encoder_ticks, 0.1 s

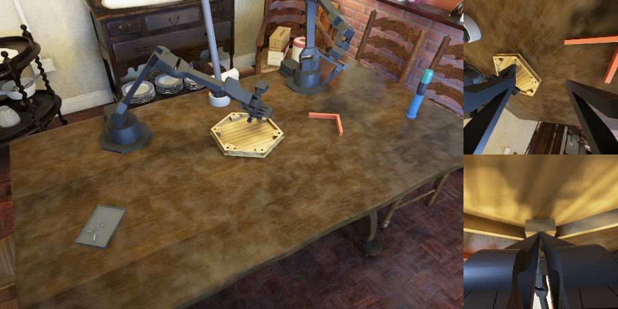R joints 60 38 78 46 51 94, 249 76 802, -32 56 -76, -87 -49 0, 2. L joints 13 -17 120 33 74 -40, 308 303 954, -2 -53 -85, 70 59 -39, 66. Camera 1238 -594 1619, -66 35 -66, 47 88 0
2726,2478,2938,2569,2631,3120,2,2199,1850,3413,2421,2886,1589,66

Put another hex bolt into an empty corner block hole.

2725,2478,2938,2574,2631,3111,0,2199,1850,3413,2421,2886,1589,66
